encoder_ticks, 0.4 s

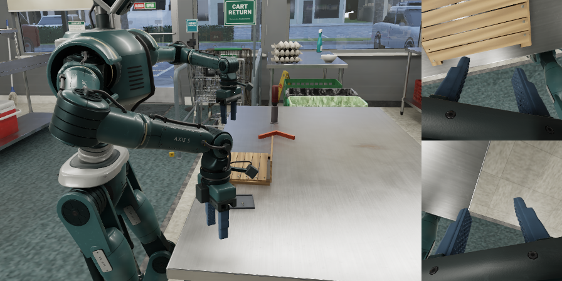R joints 79 72 -103 114 77 -70 15, 375 -335 151, 0 0 -100, 50 -87 0, 56. L joints 72 76 -80 119 83 -85 13, 374 335 230, -1 0 -100, -50 -86 1, 56. Torso joints 476. Base. Camera 442 -1132 631, -9 94 -32, 100 9 -2
2947,2870,878,3345,2921,1250,2215,56,2868,2911,1134,3397,2989,1077,2192,56,476,0,0,2048

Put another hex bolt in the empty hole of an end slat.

2948,2869,878,3346,2921,1248,2218,56,2867,2913,1134,3397,2989,1079,2190,56,476,-3,-38,2021
